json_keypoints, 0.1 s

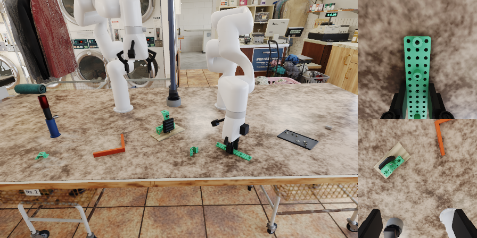R 367 -136 324, 0 0 -100, 0 -100 0, 89. L 554 266 28, 0 0 -100, -72 69 0, 28. Camera 1271 55 525, -89 -2 -45, 0 100 -3
{"right": {"points": [367.3, -135.8, 444.1, 367.4, -81.3, 324.2, 367.4, -190.3, 324.1]}, "left": {"points": [554.4, 265.2, 147.7, 536.9, 282.1, 27.8, 571.4, 249.1, 27.6]}}

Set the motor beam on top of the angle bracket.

{"right": {"points": [367.3, -135.8, 444.2, 367.4, -81.3, 324.2, 367.4, -190.3, 324.2]}, "left": {"points": [554.5, 264.2, 161.7, 547.0, 271.9, 41.7, 562.0, 257.4, 41.6]}}
